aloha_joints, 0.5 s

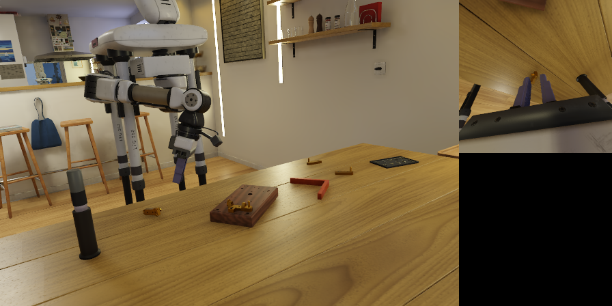R joints 66 102 -96 105 -91 97 -17, 701 -188 115, -9 -33 -94, 83 -55 11, 20. Torso joints 582. Base. Camera 1555 -511 399, -84 49 -24, 52 85 -7
[1.145, 1.786, -1.678, 1.831, -1.596, 1.689, -0.304, 0.18, 0.582, 0.000, 0.000, 0.000]

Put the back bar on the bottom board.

[1.236, 1.918, -1.827, 2.163, -1.931, 1.628, -0.588, 0.18, 0.582, 0.000, 0.000, 0.000]
